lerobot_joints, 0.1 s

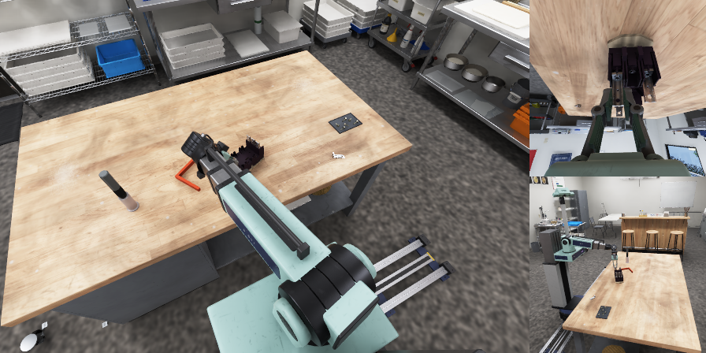R joints -10 80 50 52 -34 -76 87, 636 -21 122, 19 -52 -83, 94 35 -1, 17. Torso joints 680. Base. Camera 20 138 899, 52 -25 -82, -44 -90 0
{"j1.pos": -10.3, "j2.pos": 79.8, "j3.pos": 49.5, "j4.pos": 52.1, "j5.pos": -33.9, "j6.pos": -76.3, "j7.pos": 87.1, "grip.pos": 17, "t1.pos": 680.0, "forward.pos": 0.0, "left.pos": 0.0, "turn_left.pos": 0.0}

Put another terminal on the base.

{"j1.pos": -10.3, "j2.pos": 79.5, "j3.pos": 49.5, "j4.pos": 52.1, "j5.pos": -34.0, "j6.pos": -76.0, "j7.pos": 87.3, "grip.pos": 0, "t1.pos": 680.0, "forward.pos": 0.0, "left.pos": 0.0, "turn_left.pos": 0.0}
